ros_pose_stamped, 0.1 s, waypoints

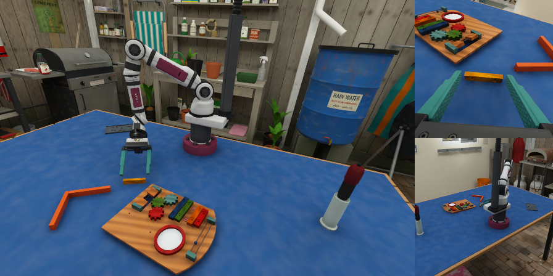R 333 -126 32, 75 43 -50, 50 -87 0, 80. Camera 786 292 485, -85 -28 -46, -34 94 7
pose: {position: {x: 0.3325, y: -0.1257, z: 0.0325}, orientation: {x: -0.836, y: -0.222, z: -0.485, w: 0.130}}
gripper: {position: 0.0800}

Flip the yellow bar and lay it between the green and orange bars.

pose: {position: {x: 0.3324, y: -0.1255, z: 0.0325}, orientation: {x: -0.838, y: -0.223, z: -0.481, w: 0.129}}
